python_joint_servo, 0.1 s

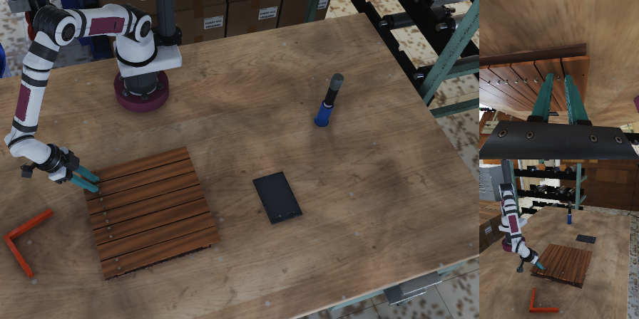R joints 48 48 95 10 69 -164, 322 -203 53, 12 50 -86, -97 23 0, 20. Camera 1003 -117 1210, -47 24 -85, 32 94 8
arm.servo_j([0.836, 0.843, 1.656, 0.181, 1.210, -2.868])
arm.gripper.move(0.020)

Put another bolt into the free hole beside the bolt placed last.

arm.gripper.move(0.021)
